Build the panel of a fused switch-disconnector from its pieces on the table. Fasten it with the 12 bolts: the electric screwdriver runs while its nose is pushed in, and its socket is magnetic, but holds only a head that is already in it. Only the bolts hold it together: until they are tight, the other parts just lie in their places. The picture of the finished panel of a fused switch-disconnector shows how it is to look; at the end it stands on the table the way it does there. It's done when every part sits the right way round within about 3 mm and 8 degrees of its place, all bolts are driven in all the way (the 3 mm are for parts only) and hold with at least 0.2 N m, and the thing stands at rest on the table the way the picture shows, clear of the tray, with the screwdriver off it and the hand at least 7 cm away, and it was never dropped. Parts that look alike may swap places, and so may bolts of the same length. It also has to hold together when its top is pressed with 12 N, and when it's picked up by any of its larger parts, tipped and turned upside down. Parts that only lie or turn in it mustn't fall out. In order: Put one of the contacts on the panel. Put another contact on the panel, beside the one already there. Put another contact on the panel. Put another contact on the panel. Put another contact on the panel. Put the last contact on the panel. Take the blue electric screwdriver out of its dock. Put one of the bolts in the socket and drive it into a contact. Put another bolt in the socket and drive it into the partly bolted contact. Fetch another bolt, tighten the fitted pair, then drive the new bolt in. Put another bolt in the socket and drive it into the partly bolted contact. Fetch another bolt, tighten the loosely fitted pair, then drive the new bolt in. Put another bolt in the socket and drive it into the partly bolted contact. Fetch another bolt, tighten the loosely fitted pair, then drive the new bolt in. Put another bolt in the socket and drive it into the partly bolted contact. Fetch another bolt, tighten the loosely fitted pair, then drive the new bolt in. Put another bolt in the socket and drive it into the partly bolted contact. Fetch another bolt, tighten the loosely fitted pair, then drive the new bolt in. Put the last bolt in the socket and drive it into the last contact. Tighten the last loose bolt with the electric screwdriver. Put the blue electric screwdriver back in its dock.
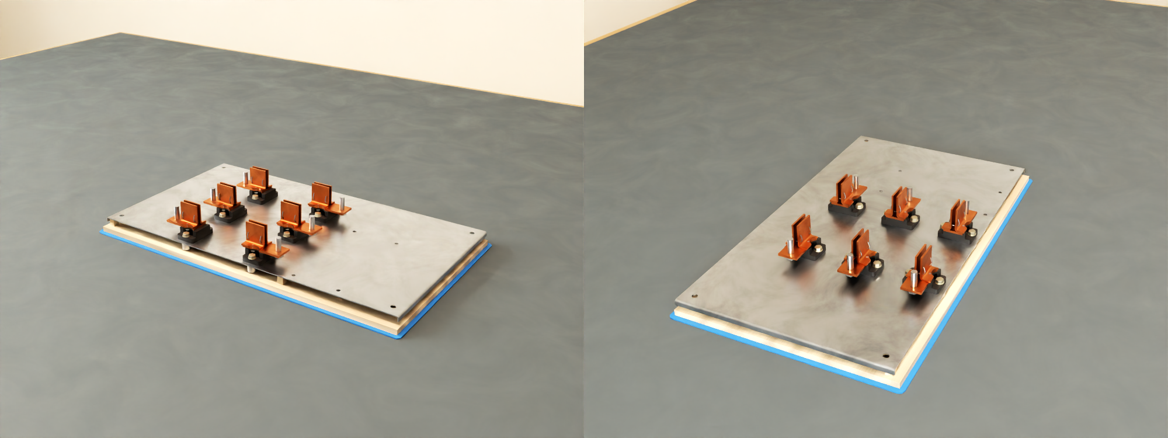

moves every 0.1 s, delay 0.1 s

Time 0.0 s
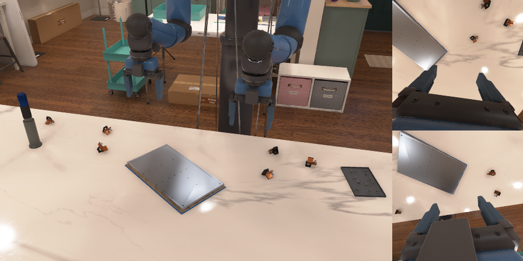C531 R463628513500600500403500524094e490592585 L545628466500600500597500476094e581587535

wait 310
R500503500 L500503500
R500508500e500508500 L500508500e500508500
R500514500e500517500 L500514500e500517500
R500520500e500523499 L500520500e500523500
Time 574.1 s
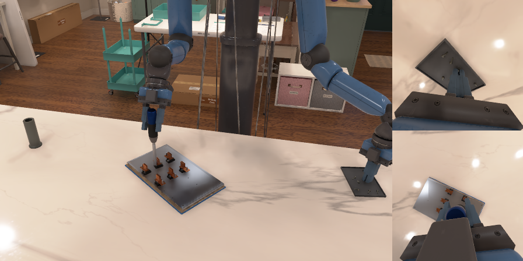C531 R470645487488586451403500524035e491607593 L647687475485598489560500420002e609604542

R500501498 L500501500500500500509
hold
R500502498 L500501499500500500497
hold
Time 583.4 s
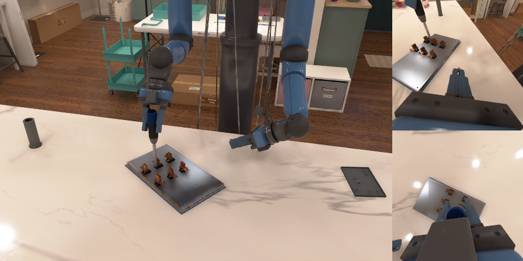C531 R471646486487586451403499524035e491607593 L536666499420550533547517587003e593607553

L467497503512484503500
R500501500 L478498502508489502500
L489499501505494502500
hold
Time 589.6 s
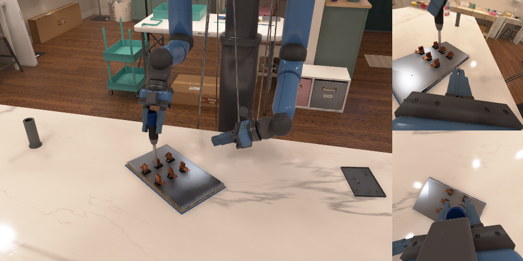C531 R471647486488586450403500524035e491607594 L520665501411541521524500597003e594607558

hold
hold
hold
hold
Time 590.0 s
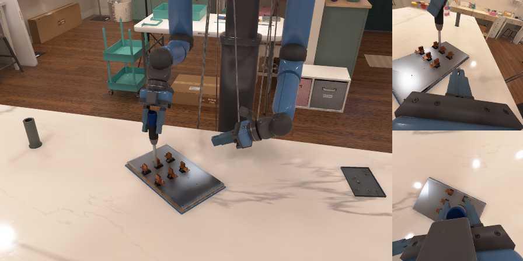C531 R471647486488586450403500524035e491607594 L520665501411541521524500597003e594607558

hold
hold
hold
hold
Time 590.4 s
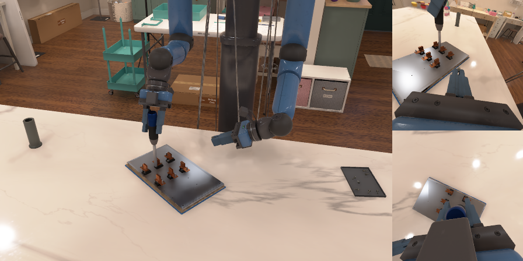C531 R471647486488586450403500524035e491607594 L520665501411541521524500597003e594607558

hold
hold
hold
hold
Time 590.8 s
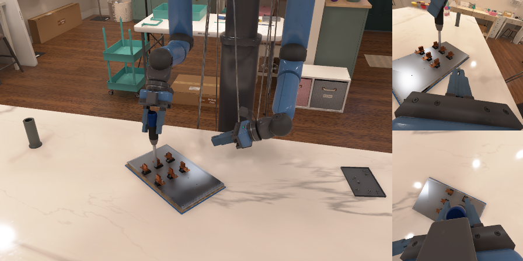C531 R471647486488586450403500524035e491607594 L520665501411541521524500597003e594607558

hold
hold
hold
hold
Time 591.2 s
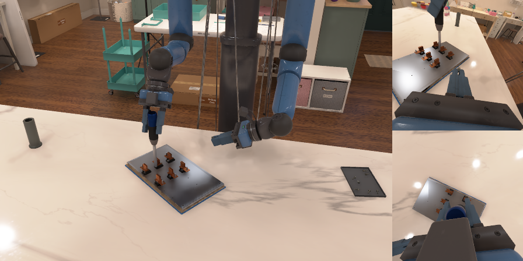C531 R471647486488586450403500524035e491607594 L520665501411541521524500597003e594607558

hold
hold
hold
hold
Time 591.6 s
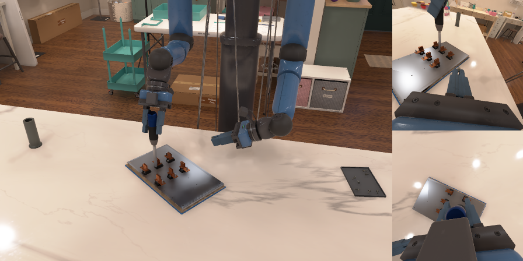C531 R471647486488586450403500524035e491607594 L520665501411541521524500597003e594607558

hold
hold
hold
hold
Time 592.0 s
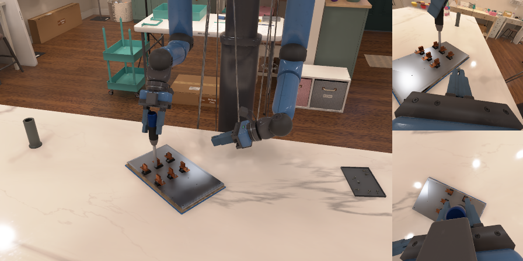C531 R471647486488586450403500524035e491607594 L520665501411541521524500597003e594607558

hold
hold
hold
hold
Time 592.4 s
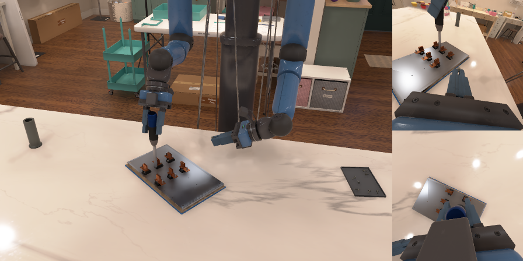C531 R471648486488586450403500524035e491607594 L520665501411541521524500597003e594607558

hold
hold
hold
hold
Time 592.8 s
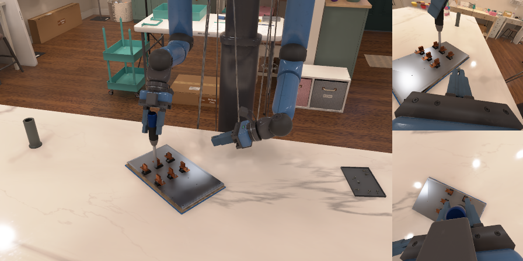C531 R471648486488586450403500524035e491607594 L520665501411541521524500597003e594607558

hold
hold
hold
hold
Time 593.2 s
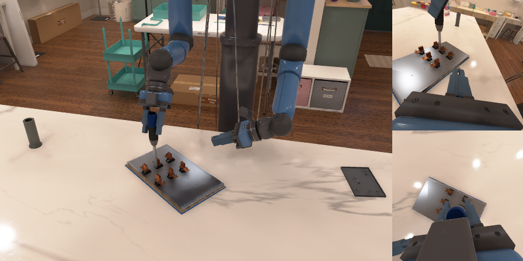C531 R471648486488586450403500524035e491607594 L520665501411541521524500597003e594607558

R500504501
R500502501
R500500500
R499499500
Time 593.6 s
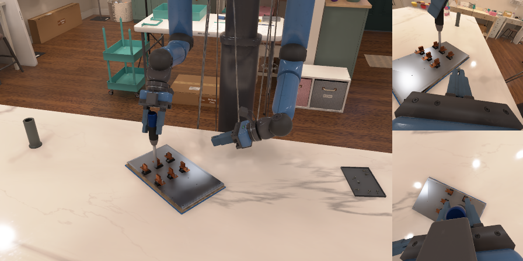C531 R471647486488586450403500524035e491607594 L520665501411541521524500597003e594607558

R499499500
hold
hold
hold
